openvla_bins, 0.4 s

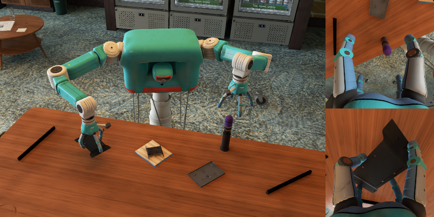R -338 161 1593, -1 81 58, -75 38 -54, 75, tips 0 -45 123, 79 0 121, 0 43 123, -77 0 121. L 327 -17 1495, -1 81 59, -100 4 -7, 126, tips 0 73 123, 73 0 123, 0 -73 123, -73 0 123. Base. Camera 1156, 1 -81 -58

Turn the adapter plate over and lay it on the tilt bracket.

153 127 129 129 82 95 123 128 128 128 128 128 128 128 128 128 129 128 129 128 128 128 128 128 128 255 128 128 128 128 128 128 128 128 128 128 128 128 128 128 128
